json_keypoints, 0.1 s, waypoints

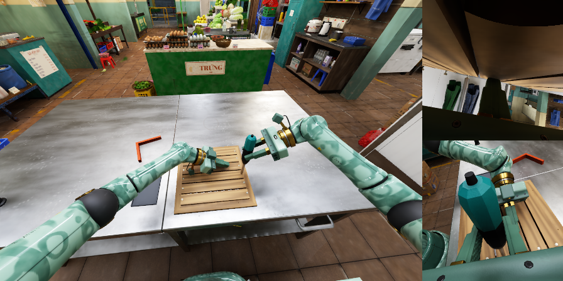R 482 -170 170, 4 87 -50, 100 -4 0, 32. L 529 -111 39, -1 -87 -49, 100 -1 0, 0. Base. Head -6 45. Camera 168 -8 561, 70 -7 -71, -10 -100 0
{"right": {"points": [478.1, -274.0, 229.3, 456.4, -168.8, 169.6, 508.3, -171.0, 169.7]}, "left": {"points": [530.3, -6.6, 98.1, 539.5, -111.1, 38.9, 519.5, -110.9, 38.9]}, "base": [0.0, 0.0, 0.000], "head": [-0.099, 0.786]}

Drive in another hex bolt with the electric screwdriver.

{"right": {"points": [477.9, -275.0, 224.4, 460.9, -170.1, 164.9, 502.8, -171.7, 164.8]}, "left": {"points": [529.2, -6.7, 96.7, 539.6, -110.7, 36.8, 519.6, -110.7, 36.8]}, "base": [-0.2, -0.3, -0.001], "head": [-0.093, 0.786]}
